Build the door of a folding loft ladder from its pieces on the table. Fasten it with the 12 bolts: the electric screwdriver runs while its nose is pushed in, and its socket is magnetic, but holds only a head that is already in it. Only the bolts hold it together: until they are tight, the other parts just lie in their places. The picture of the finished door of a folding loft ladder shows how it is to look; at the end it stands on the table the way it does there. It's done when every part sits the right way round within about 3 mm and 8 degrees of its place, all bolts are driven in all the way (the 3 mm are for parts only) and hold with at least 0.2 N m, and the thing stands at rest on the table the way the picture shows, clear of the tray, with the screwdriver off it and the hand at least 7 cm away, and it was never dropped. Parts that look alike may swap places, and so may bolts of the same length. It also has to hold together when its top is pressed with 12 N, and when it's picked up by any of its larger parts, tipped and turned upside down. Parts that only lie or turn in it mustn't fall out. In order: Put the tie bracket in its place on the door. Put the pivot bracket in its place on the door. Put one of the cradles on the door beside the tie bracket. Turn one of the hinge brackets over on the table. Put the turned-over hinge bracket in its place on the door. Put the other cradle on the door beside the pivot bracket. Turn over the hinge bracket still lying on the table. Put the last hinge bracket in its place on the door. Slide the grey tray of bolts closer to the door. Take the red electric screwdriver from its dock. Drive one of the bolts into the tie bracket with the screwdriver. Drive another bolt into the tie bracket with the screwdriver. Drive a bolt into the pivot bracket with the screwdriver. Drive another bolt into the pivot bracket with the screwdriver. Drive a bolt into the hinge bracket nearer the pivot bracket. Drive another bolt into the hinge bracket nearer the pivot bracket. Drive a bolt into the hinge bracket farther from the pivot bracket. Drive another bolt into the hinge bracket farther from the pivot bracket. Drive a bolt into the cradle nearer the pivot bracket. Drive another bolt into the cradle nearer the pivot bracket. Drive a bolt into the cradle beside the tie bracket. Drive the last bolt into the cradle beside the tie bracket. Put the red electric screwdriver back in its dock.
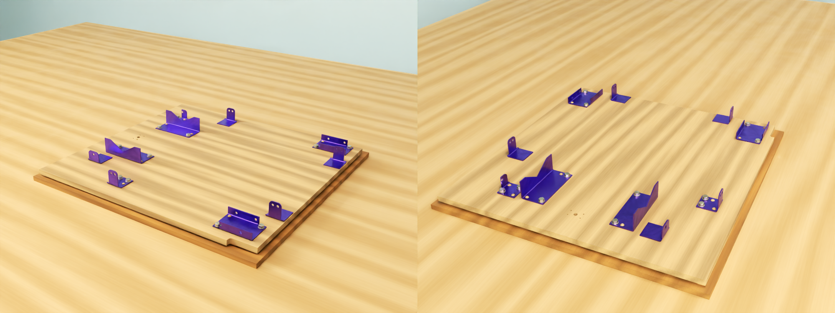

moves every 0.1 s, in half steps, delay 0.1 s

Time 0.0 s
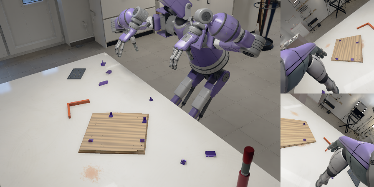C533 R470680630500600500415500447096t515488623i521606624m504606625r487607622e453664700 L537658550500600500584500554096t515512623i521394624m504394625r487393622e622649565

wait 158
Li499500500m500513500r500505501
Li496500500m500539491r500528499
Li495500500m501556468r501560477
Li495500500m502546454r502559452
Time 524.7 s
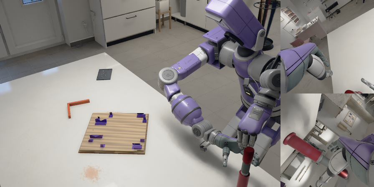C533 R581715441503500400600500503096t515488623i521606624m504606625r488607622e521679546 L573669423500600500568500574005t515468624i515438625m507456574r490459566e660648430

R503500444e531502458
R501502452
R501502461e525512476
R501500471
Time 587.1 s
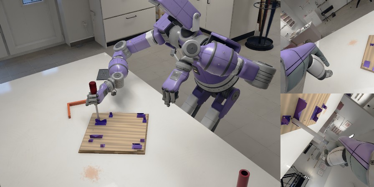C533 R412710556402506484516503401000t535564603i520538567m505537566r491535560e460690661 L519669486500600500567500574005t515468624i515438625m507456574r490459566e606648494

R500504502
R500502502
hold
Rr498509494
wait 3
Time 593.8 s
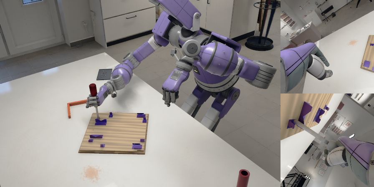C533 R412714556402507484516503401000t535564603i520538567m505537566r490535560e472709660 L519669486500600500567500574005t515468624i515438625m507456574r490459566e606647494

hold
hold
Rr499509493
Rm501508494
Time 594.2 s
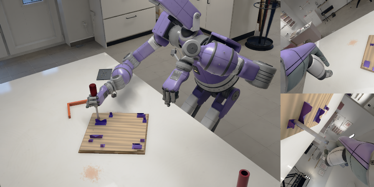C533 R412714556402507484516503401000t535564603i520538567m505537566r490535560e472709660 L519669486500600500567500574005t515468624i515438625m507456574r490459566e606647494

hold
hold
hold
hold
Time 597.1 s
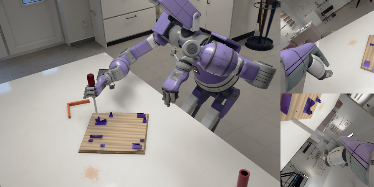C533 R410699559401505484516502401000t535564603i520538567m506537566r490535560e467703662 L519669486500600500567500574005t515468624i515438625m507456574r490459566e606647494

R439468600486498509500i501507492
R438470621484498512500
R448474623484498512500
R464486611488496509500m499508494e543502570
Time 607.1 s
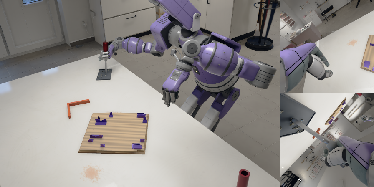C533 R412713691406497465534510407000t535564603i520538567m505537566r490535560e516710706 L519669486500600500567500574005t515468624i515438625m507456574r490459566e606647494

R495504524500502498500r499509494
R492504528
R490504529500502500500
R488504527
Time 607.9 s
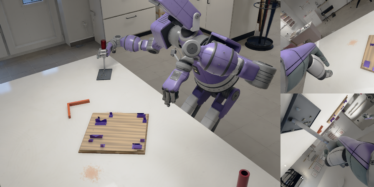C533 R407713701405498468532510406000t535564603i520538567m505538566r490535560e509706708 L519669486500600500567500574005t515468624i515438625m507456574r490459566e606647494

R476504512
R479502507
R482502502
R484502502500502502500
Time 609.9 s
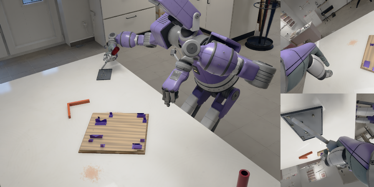C533 R426718687448491415560567456000t535564603i520538567m506538566r490535560e504697712 L519669486500600500567500574005t515468624i515438625m507456574r490459566e606647494

R516514490518488508500e511486512
R513512493516492507500
R511514493515492505500
R511514493515492505500
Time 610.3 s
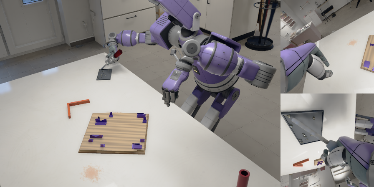C533 R429721685456499410559575470000t535564603i520538567m505538566r490535560e507694714 L519669486500600500567500574005t515468624i515438625m507456574r490459566e606647494

R511512495516492507500r500509493
R512512497516492507500
R511512495516492507500
R511512493515492505500
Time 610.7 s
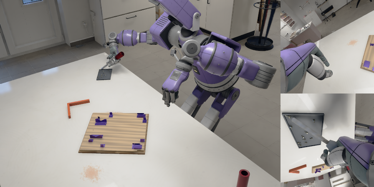C533 R432725684461507408556581482000t535564603i520538567m505538566r491535560e509694715 L519669486500600500567500574005t515468624i515438625m507456574r490459566e606647494

R513514493515492505500
R513514493516494507500r499509493
R511514493516494507500
R511512495515492505500
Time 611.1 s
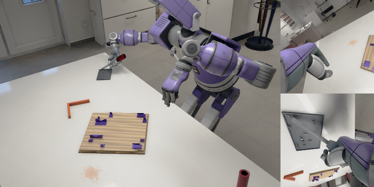C533 R434728682466515407552585494000t535564603i520538567m505538566r491535560e511694716 L519669486500600500567500574005t515468624i515438625m507456574r490459566e606647494

R507510496511494504500m500507493
R505506497509496502500
hold
hold
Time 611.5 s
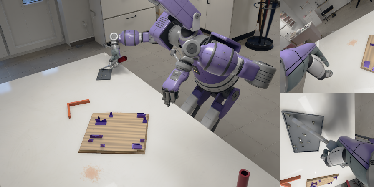C533 R436730681469520407550587502000t535564603i520538567m505537566r491535560e513693717 L519669486500600500567500574005t515468624i515438625m507456574r490459566e606647494

hold
hold
hold
Rm500508494
hold
hold
hold
Rr499509494
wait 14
Rr498509493
hold
Ri501507492
Rr499509493
hold
Rr500509493
hold
hold
hold
hold
hold
hold
hold
hold
Ri500506491
R500500500502500501500
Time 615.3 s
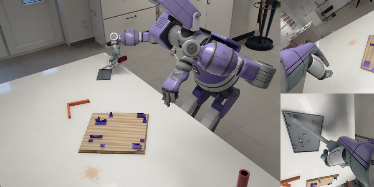C533 R436730681469520407550586502000t535564602i520538567m506538566r490535560e513693717 L519669486500600500567500574005t515468624i515438625m507456574r490459566e606647494

R500504502503500503500
R501510504503500505500
R501512504
R499512502
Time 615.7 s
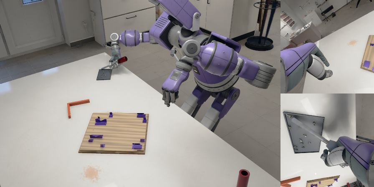C533 R436732682468520407547588503000t535564602i520538567m506538566r490535560e514694717 L519669486500600500567500574005t515468624i515438625m507456574r490459566e606647494

R499510502
R499506504
R501504504
R501502504
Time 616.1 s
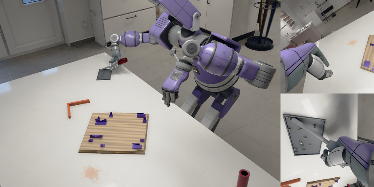C533 R436733683468520407547588503000t535564602i520538567m506538566r490535560e513694716 L519669486500600500567500574005t515468624i515438625m507456574r490459566e606647494

R499502504
R497502503
Ri501507491
R497500503500502500500
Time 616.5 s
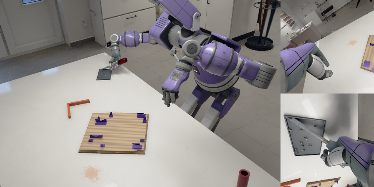C533 R435734683468521407547588504000t535564602i520538567m505537566r490535560e513694716 L519669486500600500567500574005t515468624i515438625m507456574r490459566e606647494

R495498503494504501500m499508493
R495496503486508503500
R495492505477514507500
R494488508467520510500
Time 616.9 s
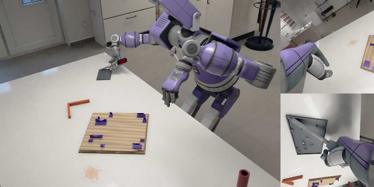C533 R434733683465514407544590497000t535564602i520538567m505537566r490535560e513696716 L519669486500600500567500574005t515468624i515438625m507456574r490459566e606647494

R494486508463524511500
R494486510464524512500m500508494
R496488511462524513500
R497490513461524511500
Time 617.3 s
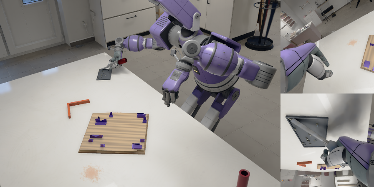C533 R432729684452487413532589468000t535564602i520538567m505537566r490535560e518703712 L519669486500600500567500574005t515468624i515438625m507456574r490459566e606647494

R497490515461524511500m501508494
R497490515461524511500
R495490513461524511500
R497490513463522511500
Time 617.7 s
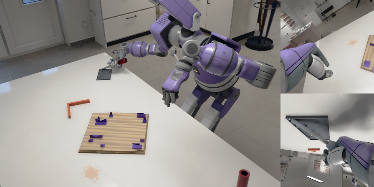C533 R431725687443459429516579441000t535564602i520538567m506538566r490535560e522712706 L519669486500600500567500574005t515468624i515438625m507456574r490459566e606647494

R500492508475516506500
R501496506486510501500
R504500501501500496500
R506506499514492491500
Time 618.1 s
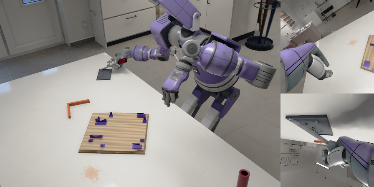C533 R431723689440446441506570429000t535564602i520538567m506538566r490535560e524717701 L519669486500600500567500574005t515468624i515438625m507456574r490459566e606647494

R507514496533482482500
R509522494550474476500
R510524491558468474500
R508524492558468474500
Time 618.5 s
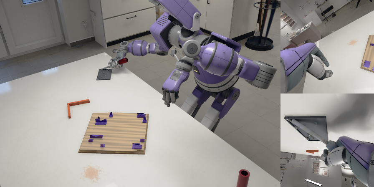C533 R433726686446471421524585453000t535564602i520538567m506538566r490535559e523710707 L519669486500600500567500574005t515468624i515438625m507456574r490459566e606647494

R506524490559470472500e463438537
R504522491558472474500
R503516493543478480500m499508493
R500510498524488488500
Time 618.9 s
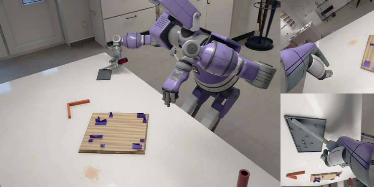C533 R435732683464513407543590496000t535564602i520538567m506538566r490535560e516698715 L519669486500600500567500574005t515468624i515438625m507456574r490459566e606647494

R498506500511496493500
R498502500501502498500
R497496503490508502500
R495490505479514505500
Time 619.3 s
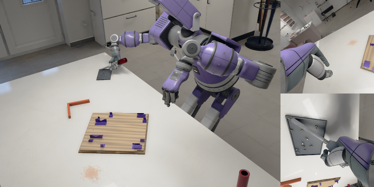C533 R435734683467518407546589502000t535564602i520538567m505537566r490535560e513694716 L519669486500600500567500574005t515468624i515438625m507456574r490459566e606647494

R493488506471518509500
R493486506466522512500m500508494
R494486508464522512500
R494486510462524513500m501508494r499509494
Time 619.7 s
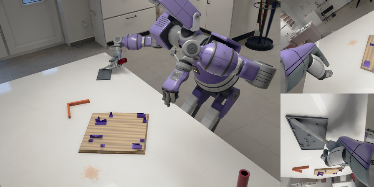C533 R433730684456496410537590478000t535564602i520538567m505537566r490535560e517700714 L519669486500600500567500574005t515468624i515438625m507456574r490459566e606647494

R495486513462524513500
R497488515461524511500
R497488515460524511500
R497490515462524513500
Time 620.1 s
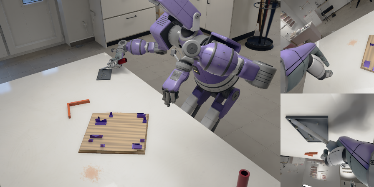C533 R432726686445468423522583449000t535564602i520538567m506538566r490535560e521709708 L519669486500600500567500574005t515468624i515438625m507456574r490459566e606647494

R497490513465522510500
R498490511469520509500
R501488506481514505500
R506486501492506500500
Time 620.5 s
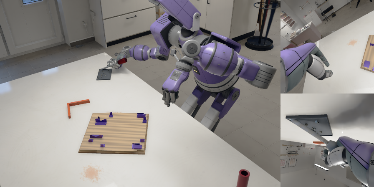C533 R431723689440447441507571430000t535564602i520538567m506538566r490535560e524716702 L519669486500600500567500574005t515468624i515438625m507456574r490459566e606647494

R512480497
R517474492m499508493
R519472492
R517472492
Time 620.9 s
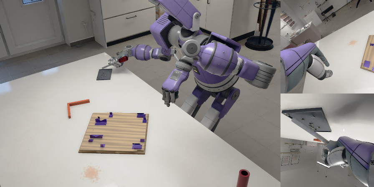C533 R434718688439446443507569428000t535564602i520538567m505537566r490535560e528717701 L519669486500600500567500574005t515468624i515438625m507456574r490459566e606647494

R509482496
R503492497
hold
hold
R500498500500500500500m500508494
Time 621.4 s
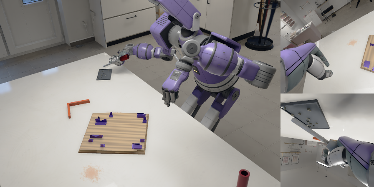C533 R435716688439446443506569428000t535564602i520538567m505537566r490535560e531717701 L519669486500600500567500574005t515468624i515438625m507456574r490459566e606647494

hold
hold
Rr500509493
hold
hold
hold
hold
hold
Rr499509494
hold
hold
hold
hold
hold
Rm501508493
hold
hold
hold
hold
Rm499508494
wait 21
Rr499509493
Rm500508493
hold
hold
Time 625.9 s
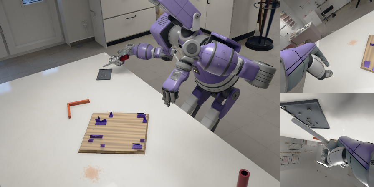C533 R435715688439446443506569428000t535564602i520538567m505537566r490535560e531717701 L519669486500600500567500574005t515468624i515438625m507456574r490459566e606647494

hold
hold
hold
hold
Rm500508494
hold
Rr499509494
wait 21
R498498499501502498500
R490498494504504491500
R479496490507510484500
R460492485512516471500
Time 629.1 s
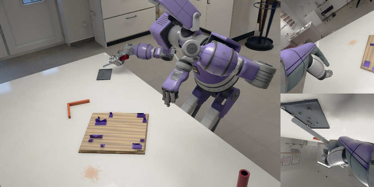C533 R435715687437447443507570428000t535564602i520538567m506537566r490535560e532717701 L519669486500600500567500574005t515468624i515438625m507456574r490459566e606647494

R442490481515524458500
R428488480514528445500e484454545
R418488484508530439500
R409488498497530435500
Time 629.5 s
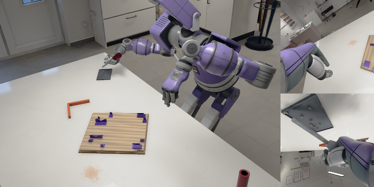C533 R422715684417472451516573433000t535564602i520538567m506537566r490535560e531711707 L519669486500600500567500574005t515468624i515438625m507456574r490459566e606647494

R406490511487528433500
R416496528478526439500
R426498536474522449500
R447500535473516463500r500509493
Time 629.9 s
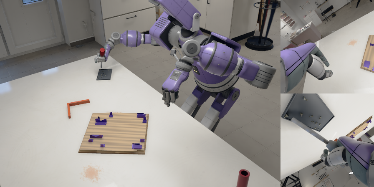C533 R404715686406509468531556423000t535564602i520538567m506538566r490535560e514696716 L519669486500600500567500574005t515468624i515438625m507456574r490459566e606647494

R467502526478512476500
R483504516
R493504506497502495500
hold
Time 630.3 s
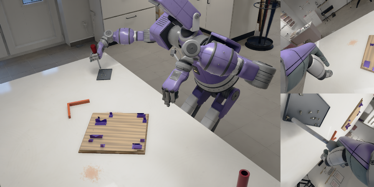C533 R395716692406522474533537413000t535564602i520538567m506537566r491535560e504691715 L519669486500600500567500574005t515468624i515438625m507456574r490459566e606647494

R502500500500502498500
hold
hold
Rr499509494
